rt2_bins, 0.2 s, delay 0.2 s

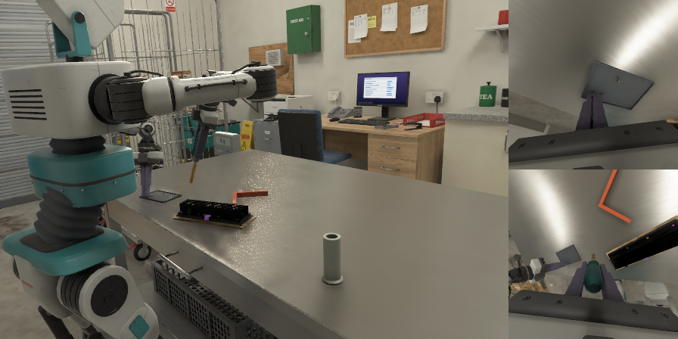R 449 -21 210, 0 40 -92, -54 -77 -34, 30. L 436 281 18, -30 -17 -94, 49 -87 0, 2. Base. Camera -490 -983 472, 77 59 -25, 59 -80 -6

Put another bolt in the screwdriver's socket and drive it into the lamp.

0 128 128 128 128 128 128 255 128 126 136 130 125 119 255 128 128 128
